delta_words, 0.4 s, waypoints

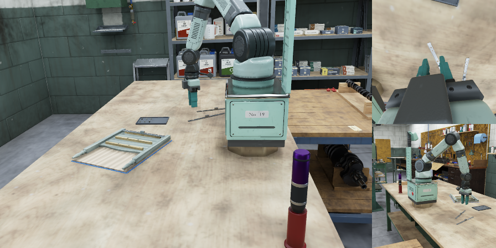R 13 442 1543, 0 100 -1, -26 1 97, 29. Camera 1284, -2 33 94, 100 5 0

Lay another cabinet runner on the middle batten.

R right 62 down 32 away 30 ccw 12 open 1
